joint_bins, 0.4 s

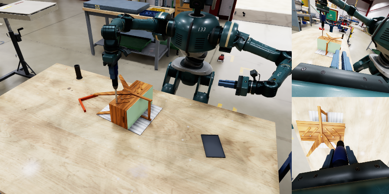R joints 107 23 -98 47 -77 99 -77, 609 -234 339, 0 0 -100, 98 19 0, 35. L joints 39 79 -46 100 -16 71 -92, 396 249 305, 0 -99 -13, -100 0 0, 9. Torso joints 394. Base. Camera 1315 269 860, -72 -34 -61, -43 90 1

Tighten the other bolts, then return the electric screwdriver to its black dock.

128 128 127 127 129 128 186 3 128 128 128 128 128 128 128 22 128 128 128 128
